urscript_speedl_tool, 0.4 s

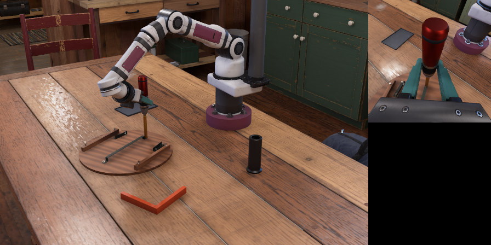R -145 604 1503, 33 52 79, 92 0 -39, 30. Camera 1509, -1 41 91, 100 2 0

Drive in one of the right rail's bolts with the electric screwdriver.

speedl(in_tool([0.000, 0.000, 0.000, 0.00, 0.00, 0.00]), a=5)
rq_move(255)
